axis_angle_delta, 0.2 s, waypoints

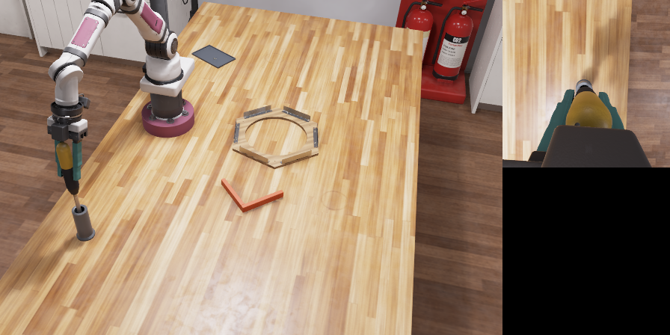R -36 -523 220, -2 -29 -96, -100 6 0, 31. Camera 603 -1361 1107, -17 73 -66, 97 25 2

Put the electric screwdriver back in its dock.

position: 0.0 0.0 -3.2; gripper: 0.0
